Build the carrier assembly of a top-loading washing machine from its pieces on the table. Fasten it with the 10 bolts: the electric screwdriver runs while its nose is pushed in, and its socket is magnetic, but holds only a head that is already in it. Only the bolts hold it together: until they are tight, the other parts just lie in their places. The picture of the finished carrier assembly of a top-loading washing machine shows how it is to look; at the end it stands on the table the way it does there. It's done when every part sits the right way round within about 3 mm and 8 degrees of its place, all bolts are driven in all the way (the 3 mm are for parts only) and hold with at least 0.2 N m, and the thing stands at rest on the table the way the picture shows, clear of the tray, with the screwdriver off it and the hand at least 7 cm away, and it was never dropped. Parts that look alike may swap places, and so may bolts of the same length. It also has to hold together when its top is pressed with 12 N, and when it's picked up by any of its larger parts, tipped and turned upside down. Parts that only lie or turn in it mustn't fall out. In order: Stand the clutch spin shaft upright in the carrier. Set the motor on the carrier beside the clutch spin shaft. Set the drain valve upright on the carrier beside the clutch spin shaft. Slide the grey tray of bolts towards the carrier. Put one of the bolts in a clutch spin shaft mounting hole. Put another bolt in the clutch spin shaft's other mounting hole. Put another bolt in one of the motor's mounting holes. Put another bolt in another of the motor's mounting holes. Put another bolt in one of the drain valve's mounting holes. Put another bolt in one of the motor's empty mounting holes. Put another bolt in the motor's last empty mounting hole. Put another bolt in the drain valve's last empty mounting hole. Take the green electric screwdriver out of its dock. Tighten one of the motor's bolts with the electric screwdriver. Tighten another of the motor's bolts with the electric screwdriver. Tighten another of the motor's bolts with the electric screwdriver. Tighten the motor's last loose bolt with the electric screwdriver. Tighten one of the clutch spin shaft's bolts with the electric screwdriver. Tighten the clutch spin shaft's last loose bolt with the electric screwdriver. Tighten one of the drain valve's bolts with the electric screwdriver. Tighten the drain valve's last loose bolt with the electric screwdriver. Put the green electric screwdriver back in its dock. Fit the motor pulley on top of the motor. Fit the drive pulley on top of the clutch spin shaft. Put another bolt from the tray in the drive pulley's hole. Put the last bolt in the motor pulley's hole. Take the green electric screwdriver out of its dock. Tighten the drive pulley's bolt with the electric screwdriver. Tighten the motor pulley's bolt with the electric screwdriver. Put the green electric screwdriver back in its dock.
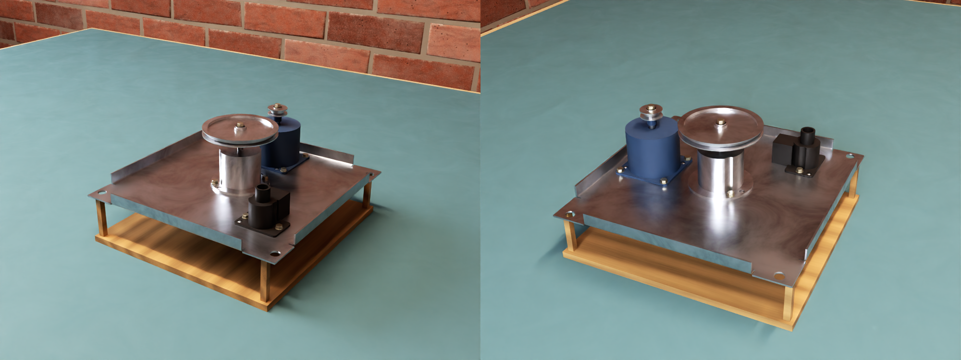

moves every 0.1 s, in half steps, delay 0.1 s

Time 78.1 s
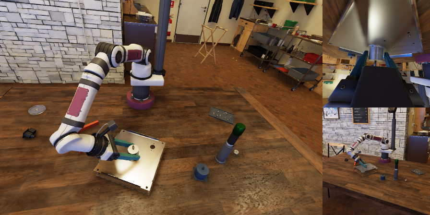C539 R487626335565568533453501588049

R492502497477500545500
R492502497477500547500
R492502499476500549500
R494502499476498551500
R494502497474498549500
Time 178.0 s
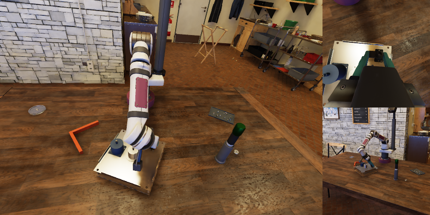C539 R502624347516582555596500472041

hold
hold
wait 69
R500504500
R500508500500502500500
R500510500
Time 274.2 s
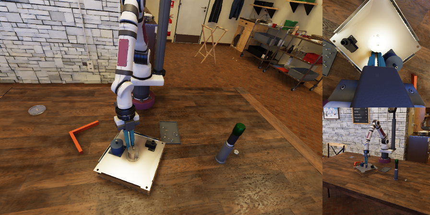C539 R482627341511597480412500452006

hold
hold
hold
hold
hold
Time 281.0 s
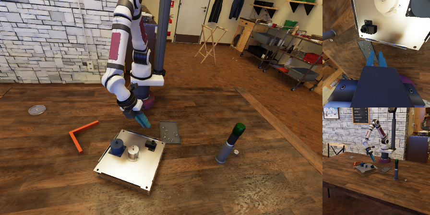C539 R498618365551585514420541544012

R530510543541558472500
R526514542541558472500
R522520542539558472500
R520524540538560474500
R518530539538558474500
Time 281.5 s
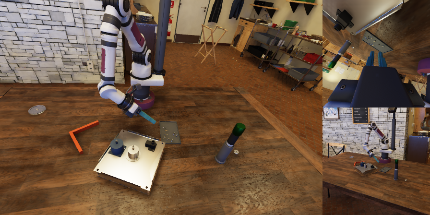C539 R504623376577563505469531590012

R516538539538558474500
R513540534536554477500
R510538530529546482500
R507532523522536487500
R504522515515522492500
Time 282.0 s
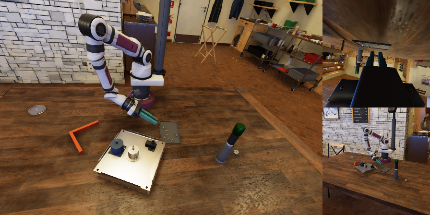C539 R507633385586547483517504598012

R501512506509510497500
hold
hold
hold
hold
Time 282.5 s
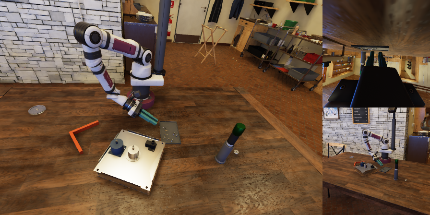C539 R507635386586547481522500598012

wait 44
R502502500
R510502498
R523504495
R533506493500502500500
R538508492
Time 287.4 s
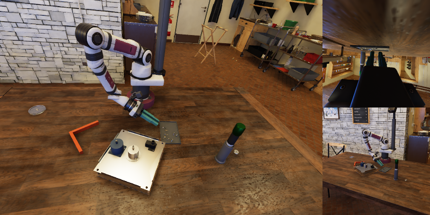C539 R511636385586547481521500598012

R531512493
R521514493498502500500
R513514496
R506512499
hold
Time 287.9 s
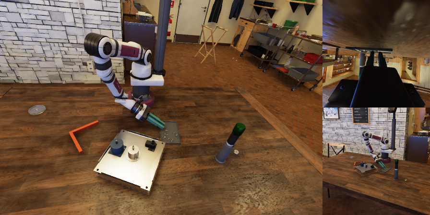C539 R517639384586547480523501597012

hold
R500500500500500500488
hold
hold
hold
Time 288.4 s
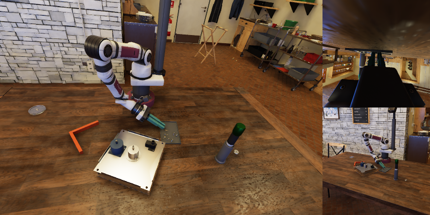C539 R517639384586547480523501597006

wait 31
R498498500
R498496500
R500490498502500498500
R503474494505498497500
R502460488507492493500
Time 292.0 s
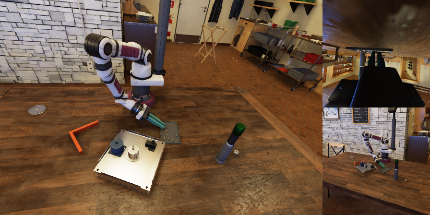C539 R517636383586547481522499597006

R503448480514486488500
R502442474522480487500
R498442473528474492500
R490444472535470499500
R482450471539468508500
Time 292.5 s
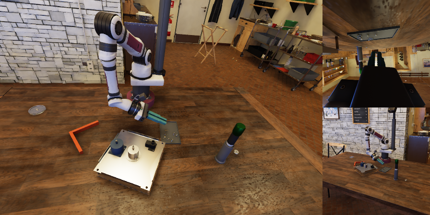C539 R517622377590543508502477597006

R472458469541466521500
R461466466541468537500
R450474460537472550500
R441480450531480561500
R436486446522488568500
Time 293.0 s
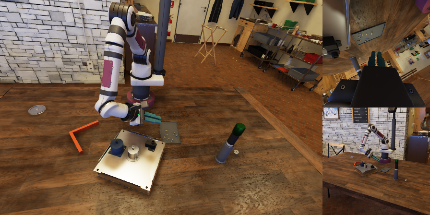C539 R508614368568558544492446584006

R433492439513494573500
R433494433505500576500
R434498427495508574500
R437504423485514573500
R439510422479518570500
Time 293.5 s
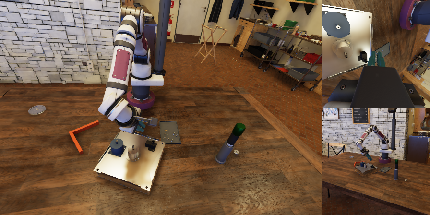C539 R489612349517586548535450579006

R441514422472520566500
R447518425467522560500
R456524432466520549500
R465532452472516534500
R476538472481510521500
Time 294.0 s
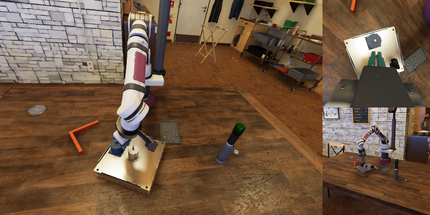C539 R476617332480594526564493576006

R483540489488504510500
R490536498
R496524501
R500514502
hold
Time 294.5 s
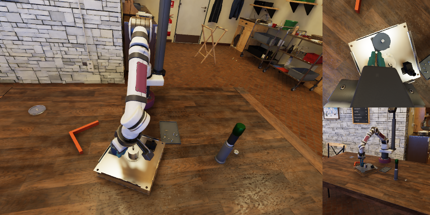C539 R474625331476595522566499575006

hold
hold
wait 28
R498502500500502502500
R498504502
R498504502500500500500
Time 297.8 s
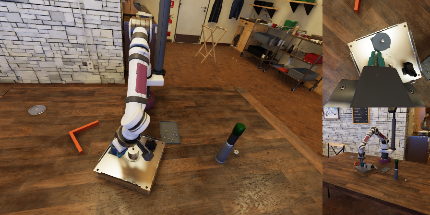C539 R473625331475594522566500575006

R500504500
R500504500
R500506500
R500506500
R500506500
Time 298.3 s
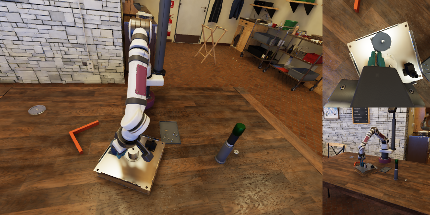C539 R473626331475594522566500575006

R500504500
hold
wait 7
R500502500
R500504500
R500504498
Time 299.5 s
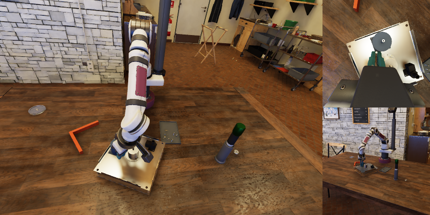C539 R473627331475594522566500575006

R500504498500500500515
R500504500500500500504
hold
R500500500
hold
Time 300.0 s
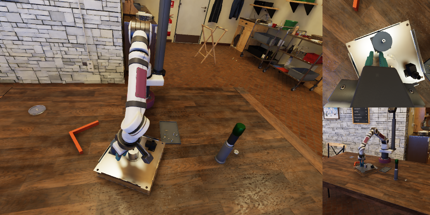C539 R473628331475594522566500575010

hold
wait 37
R500496498
R500494498
R501482494
R502470490
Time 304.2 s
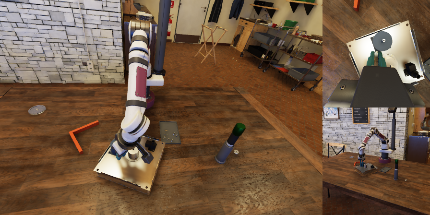C539 R473626330475594522566500575010

R505454491499498496500
R513440496495496491500
R523430508492494485500
R531424519490490476505
R543424535487486468500
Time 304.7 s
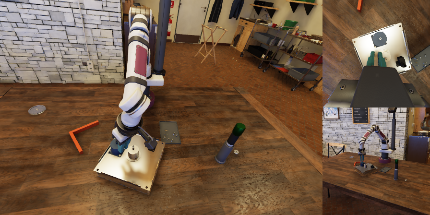C539 R478610331485598515562497578010

R553428549482482459500
R562444558481480453500
R565460565480478446497
R562480568480478446500
R556498569480478446500
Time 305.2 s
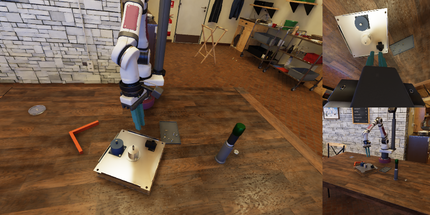C539 R492597344521598498546492588012

R550512566482480449500
R543520561483482453500
R536528556485484455500
R530536553486484457500
R525546550488486462500
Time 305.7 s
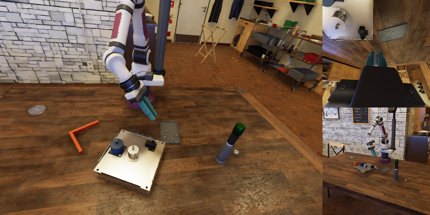C539 R503602360561578489527493596012

R523554548489486464500
R519562547489488466500
R513570545489488468500
R510576540490490470500
R510578538492492474500
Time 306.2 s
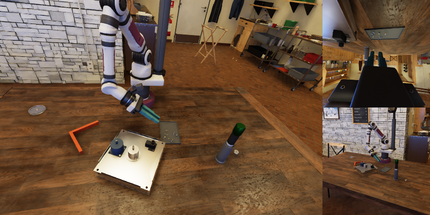C539 R508619373584553490514497599012

R509574532493492479500
R508566526495494483500
R505546519496496489500
R502526512
R501512504
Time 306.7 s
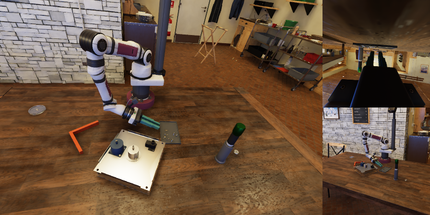C539 R511635380593537492509500600012

R500504502500500502500
hold
hold
hold
hold
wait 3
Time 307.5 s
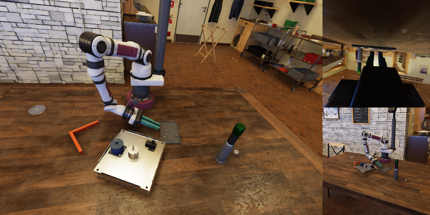C539 R511636380592538492509501600012

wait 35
R504500499
R512502498
R525502498500498500500
R537504498500496500500
R537506498
R529510498
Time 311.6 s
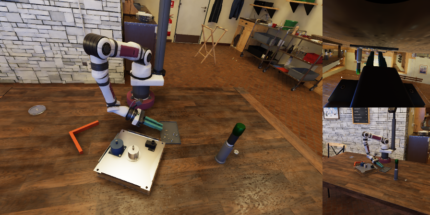C539 R517637379592538494506501600012

R518512501500500498500
R510512500
R504508501
hold
R500500500
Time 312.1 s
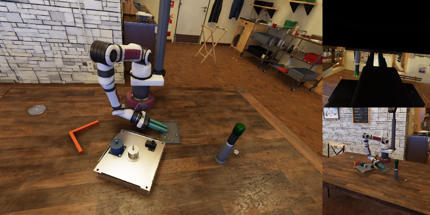C539 R520639379593537494506500600012

hold
R500500500500500500488
hold
hold
hold
